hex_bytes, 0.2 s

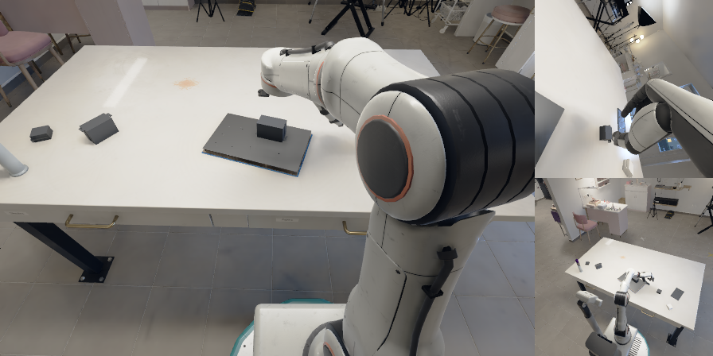R 222 460 634, 56 83 -3, 47 -29 84, 23, tips 21 35 176, 22 97 178, 9 61 104, -14 57 93, -30 55 83. Base. Head 0 50. Camera 592, 0 77 64, 100 0 0

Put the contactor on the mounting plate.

75D8819477C46C85BFCE98027DF80180281F8028008008008008008007FF7FE811800800800800800
